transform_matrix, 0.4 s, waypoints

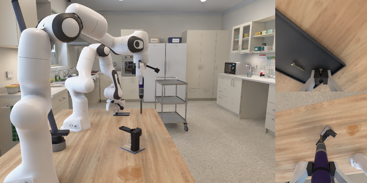R 500 31 391, 1 -1 -100, -18 -98 1, 30. L 308 706 15, 0 0 -100, -80 -60 0, 6. Camera 425 -1118 524, 5 99 -16, 100 -5 0
right matrix: 0.984 -0.176 0.010 0.500 -0.176 -0.984 -0.009 0.031 0.011 0.007 -1.000 0.391; gripper: 0.030
left matrix: 0.598 -0.802 -0.003 0.308 -0.802 -0.598 -0.003 0.706 0.001 0.004 -1.000 0.015; gripper: 0.006

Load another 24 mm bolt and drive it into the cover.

right gripper: 0.021
left matrix: 0.598 -0.801 -0.003 0.308 -0.801 -0.598 -0.003 0.706 0.001 0.004 -1.000 0.015; gripper: 0.003
